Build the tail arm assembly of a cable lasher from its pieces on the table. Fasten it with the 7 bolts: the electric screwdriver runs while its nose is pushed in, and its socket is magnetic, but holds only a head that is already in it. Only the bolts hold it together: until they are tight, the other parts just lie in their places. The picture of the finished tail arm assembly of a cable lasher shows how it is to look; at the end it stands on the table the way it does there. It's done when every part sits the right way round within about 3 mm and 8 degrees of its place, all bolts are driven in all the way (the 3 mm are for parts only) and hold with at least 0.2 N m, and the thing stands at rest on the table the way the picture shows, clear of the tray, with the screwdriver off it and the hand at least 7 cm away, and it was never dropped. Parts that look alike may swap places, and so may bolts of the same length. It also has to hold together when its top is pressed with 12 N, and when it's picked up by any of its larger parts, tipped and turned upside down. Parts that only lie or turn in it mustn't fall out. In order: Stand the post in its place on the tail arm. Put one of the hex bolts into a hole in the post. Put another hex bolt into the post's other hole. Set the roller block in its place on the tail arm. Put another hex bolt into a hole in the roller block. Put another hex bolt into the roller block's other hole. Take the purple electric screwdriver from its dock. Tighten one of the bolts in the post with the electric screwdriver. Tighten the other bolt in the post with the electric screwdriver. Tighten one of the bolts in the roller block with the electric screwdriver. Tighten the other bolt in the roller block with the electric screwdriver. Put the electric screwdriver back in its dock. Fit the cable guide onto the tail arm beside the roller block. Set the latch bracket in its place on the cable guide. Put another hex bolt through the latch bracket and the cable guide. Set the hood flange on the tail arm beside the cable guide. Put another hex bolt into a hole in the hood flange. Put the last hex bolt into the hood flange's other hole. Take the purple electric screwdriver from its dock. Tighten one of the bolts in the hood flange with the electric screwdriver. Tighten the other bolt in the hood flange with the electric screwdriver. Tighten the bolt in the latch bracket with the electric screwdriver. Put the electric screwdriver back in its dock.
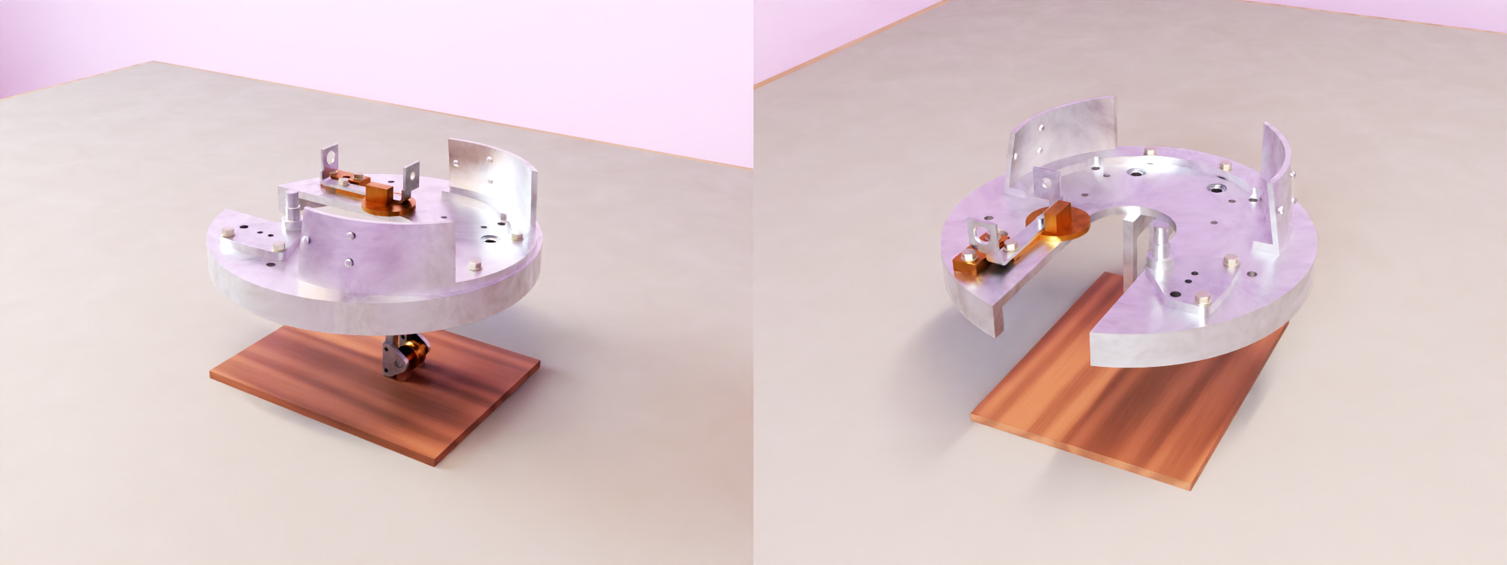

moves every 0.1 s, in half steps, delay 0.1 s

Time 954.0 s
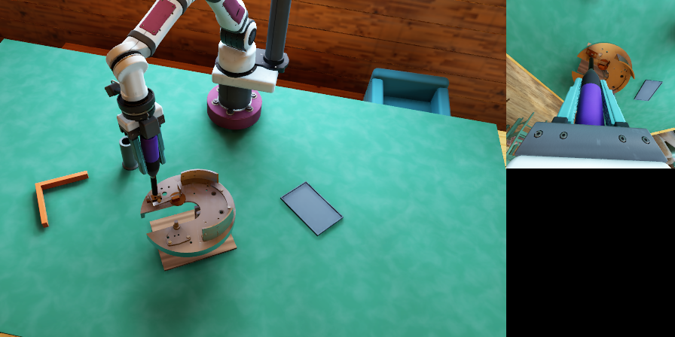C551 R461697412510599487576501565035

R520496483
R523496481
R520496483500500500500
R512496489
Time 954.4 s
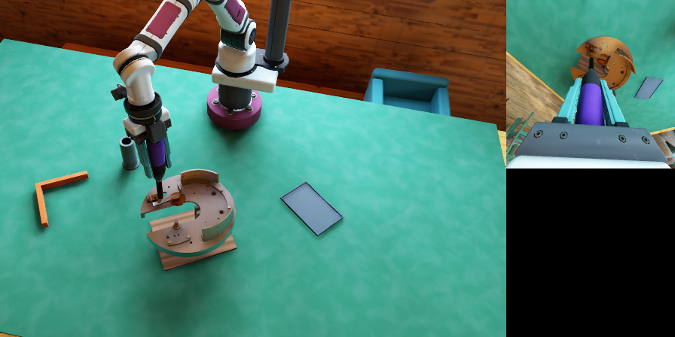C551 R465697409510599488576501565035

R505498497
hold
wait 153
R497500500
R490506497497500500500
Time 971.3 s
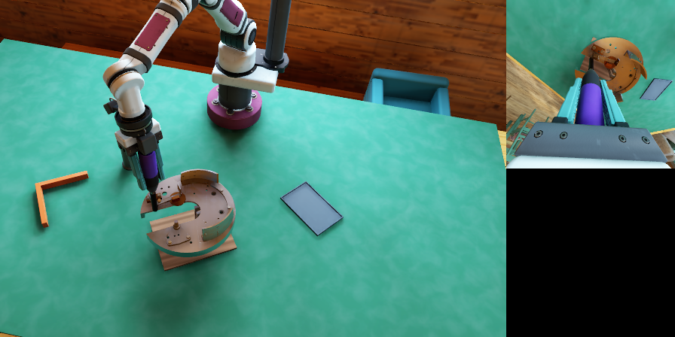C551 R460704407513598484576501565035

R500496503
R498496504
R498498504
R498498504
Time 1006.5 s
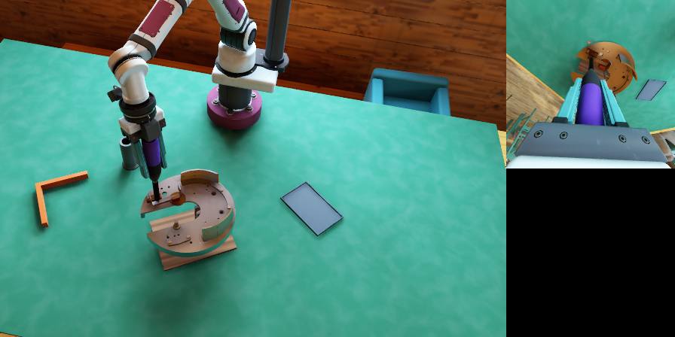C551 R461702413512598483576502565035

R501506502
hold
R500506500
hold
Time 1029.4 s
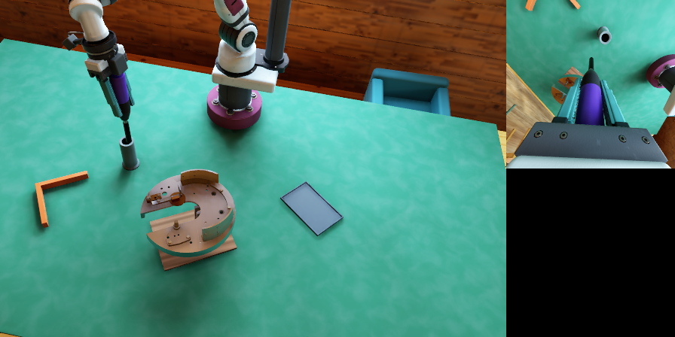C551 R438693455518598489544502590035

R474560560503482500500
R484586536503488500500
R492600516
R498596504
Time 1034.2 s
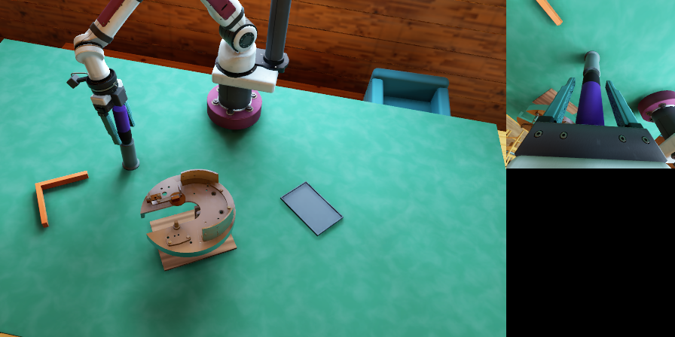C551 R434726464519598491535502594060

R486434505
R485424506
R486424505
R489436505
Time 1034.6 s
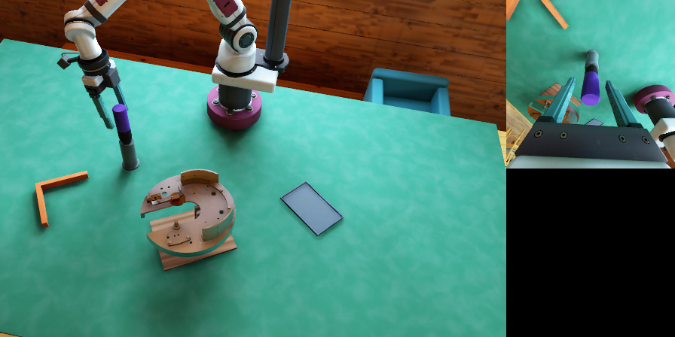C551 R431711465519598491535502594060

R491454504
R495476503
hold
hold
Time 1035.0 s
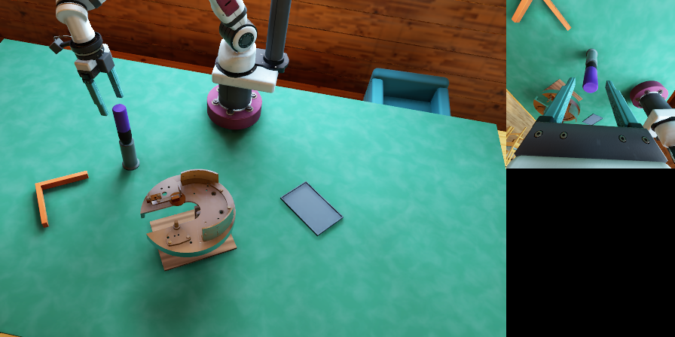C551 R429704466519598491535502594060

hold
hold
hold
hold
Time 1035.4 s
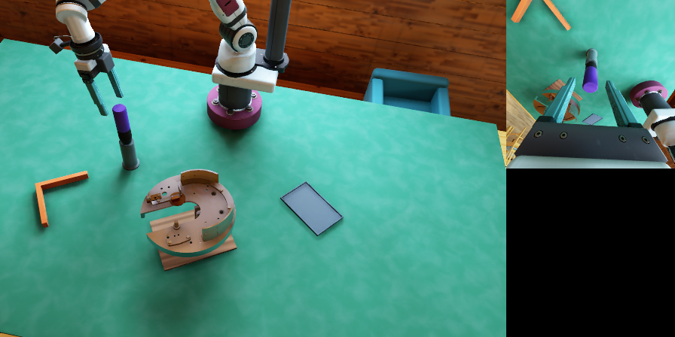C551 R429704466519598491535502594060

hold
hold
hold
hold
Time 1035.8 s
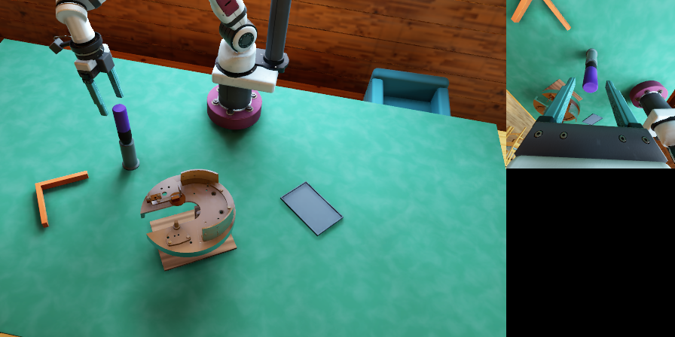C551 R429704466519598491535502594060

done
